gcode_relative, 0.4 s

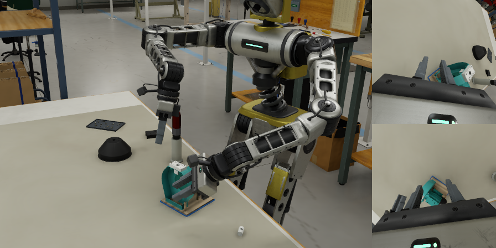R 535 -13 189, 30 5 -95, -65 -72 -25, 57. L 623 173 119, 36 -68 -64, -62 -69 39, 30. Base. Camera 1278 920 724, -62 -68 -38, -74 67 1

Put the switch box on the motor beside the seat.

T1 G91 G1 X-21.0 Y-60.3 Z-11.0 A5.5 B10.2 C-24.6 S57.4
